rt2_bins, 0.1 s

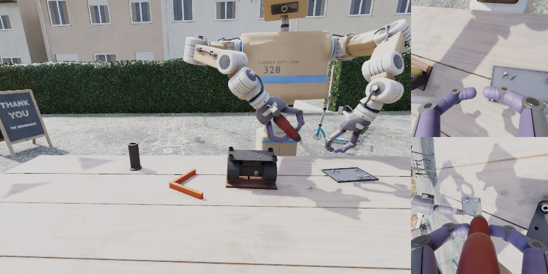R 475 -65 171, -3 71 -71, 3 -71 -71, 23, tips 0 -21 130, 0 19 130. L 424 87 97, -28 -34 -90, -33 91 -25, 8, tips 0 13 130, 0 -12 131. Base. Camera 1154 -297 366, -96 -7 -28, -7 100 -2

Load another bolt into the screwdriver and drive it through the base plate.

0 128 128 128 128 128 128 238 128 128 128 128 128 128 125 132 124 133 118 105 238 128 128 128 128 128 128 128 128 128
